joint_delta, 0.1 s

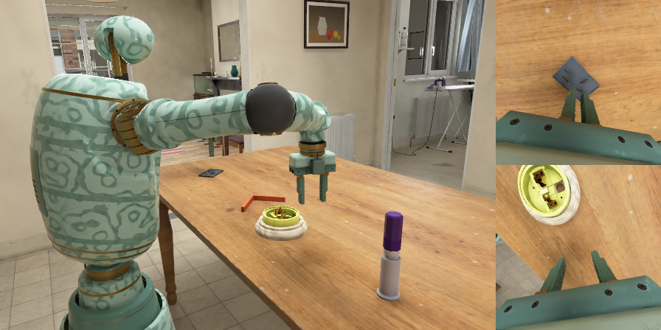R joints 124 64 -120 107 -112 93 -59, 484 -350 147, 1 0 -100, 95 -31 1, 49. L joints 85 57 -73 65 115 -109 22, 570 480 99, -1 0 -100, -34 -94 0, 11. Torso joints 247. Base. Camera -106 -1048 486, 48 84 -26, 86 -50 -4

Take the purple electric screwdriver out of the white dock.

R540546486451490553418500 L505476486439487526682500 B500500500
